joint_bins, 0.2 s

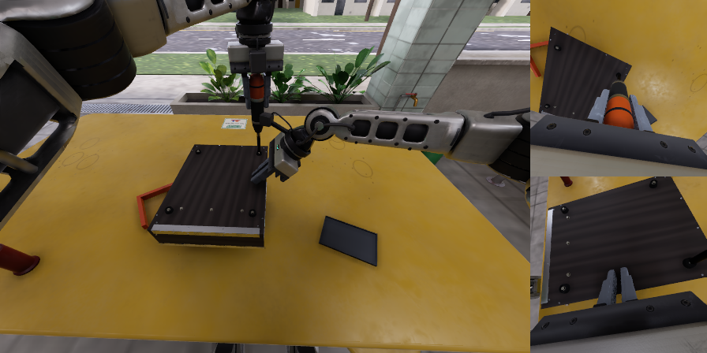R joints 87 33 -96 99 -75 46 -29, 449 22 154, 3 65 -76, 100 -5 0, 10. L joints 110 -4 -102 36 -68 98 -132, 565 20 302, 1 0 -100, 16 -99 1, 34. Torso joints 369. Base. Head 0 45. Camera 121 0 484, 71 0 -71, 0 -100 0

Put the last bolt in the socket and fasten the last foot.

128 128 128 128 128 128 128 23 128 128 128 129 128 128 128 55 128 128 128 128 128 128
